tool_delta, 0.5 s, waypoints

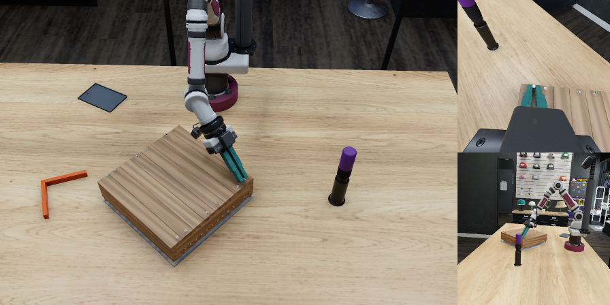R 23 970 790, 47 77 -43, -68 1 -74, 6. Camera 1080, -1 74 67, 100 1 0

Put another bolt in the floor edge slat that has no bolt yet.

R499500501500500500515
